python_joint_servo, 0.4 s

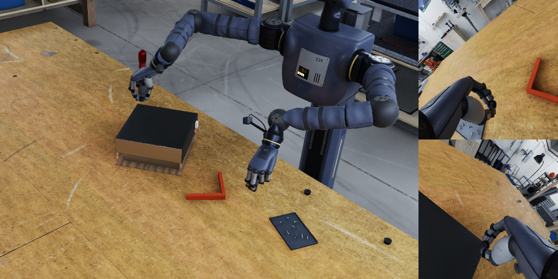R joints 87 70 -88 101 52 -87 87, 551 -462 160, 0 -1 -100, 58 -82 1, 14, tips 15 31 124, 23 59 126, 6 61 126, -10 43 56, -22 42 51. L joints 97 32 -111 101 53 -70 93, 594 131 101, 0 0 -100, -98 -22 0, 14, tips 15 -32 125, 23 -62 125, 6 -61 125, -10 -43 56, -22 -42 51. Torso joints 624. Base. Camera 1741 876 1152, -64 -53 -55, -67 74 6
right.servo_j([1.521, 1.217, -1.537, 1.765, 0.903, -1.523, 1.518])
right.gripper.move(0.014)
right.move_thumb(0.015, 0.031, 0.124)
right.move_index(0.023, 0.059, 0.126)
right.move_middle(0.006, 0.061, 0.126)
right.move_ring(-0.010, 0.043, 0.056)
right.move_little(-0.022, 0.042, 0.051)
left.servo_j([1.689, 0.565, -1.936, 1.766, 0.931, -1.216, 1.623])
left.gripper.move(0.014)
left.move_thumb(0.015, -0.032, 0.125)
left.move_index(0.023, -0.062, 0.125)
left.move_middle(0.006, -0.061, 0.125)
left.move_ring(-0.010, -0.043, 0.056)
left.move_little(-0.022, -0.042, 0.051)
torso.move(0.624)
base.move(0.000, 0.000, 0.000)

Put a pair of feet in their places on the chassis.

right.servo_j([1.531, 1.219, -1.532, 1.768, 0.908, -1.533, 1.512])
right.gripper.move(0.000)
right.move_thumb(0.015, 0.040, 0.122)
right.move_index(0.023, 0.055, 0.124)
right.move_middle(0.006, 0.056, 0.124)
right.move_ring(-0.010, 0.043, 0.055)
right.move_little(-0.021, 0.042, 0.051)
left.servo_j([1.696, 0.411, -1.875, 1.659, 1.006, -1.107, 1.395])
left.gripper.move(0.001)
left.move_thumb(0.016, -0.041, 0.122)
left.move_index(0.023, -0.057, 0.123)
left.move_middle(0.006, -0.057, 0.123)
left.move_little(-0.021, -0.042, 0.051)
torso.move(0.618)
